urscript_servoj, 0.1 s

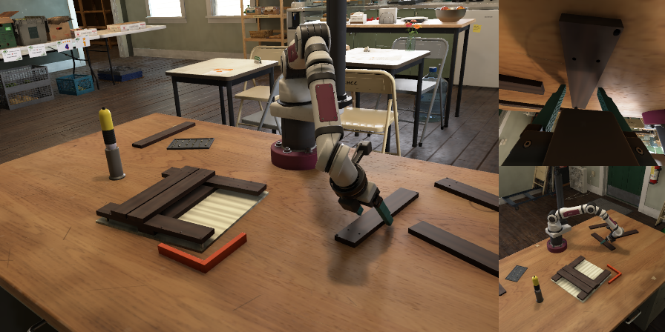R joints -40 66 70 2 91 5, 232 338 18, -64 7 -77, -12 -99 0, 62. Camera 1049 673 506, -71 -59 -38, -62 78 -7
servoj([-0.6917, 1.1506, 1.2215, 0.0277, 1.5802, 0.0790])
rq_move(58)

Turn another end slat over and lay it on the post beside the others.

rq_move(185)
